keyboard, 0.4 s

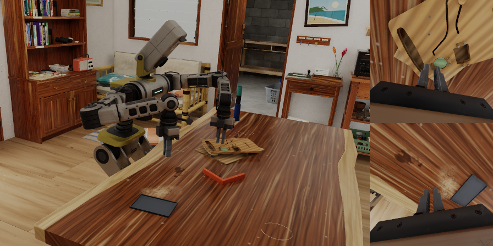R -37 539 1237, 0 100 -1, 44 -1 -90, 10. L 214 597 1557, -2 100 -7, 93 0 -37, 14. Base. Camera 669, 2 31 95, 100 -6 0

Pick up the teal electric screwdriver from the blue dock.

L> d1 r33
